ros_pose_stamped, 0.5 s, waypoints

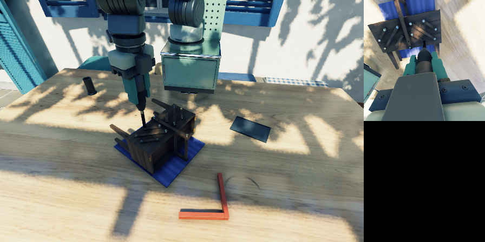R 443 -103 248, 0 0 -100, 87 -49 0, 32. Camera 816 61 502, -74 -9 -66, -14 99 1
pose: {position: {x: 0.4433, y: -0.1027, z: 0.2481}, orientation: {x: 0.862, y: 0.506, z: -0.001, w: 0.002}}
gripper: {position: 0.0324}

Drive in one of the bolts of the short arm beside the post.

pose: {position: {x: 0.4432, y: -0.1025, z: 0.2455}, orientation: {x: 0.863, y: 0.506, z: -0.001, w: 0.002}}
gripper: {position: 0.0224}
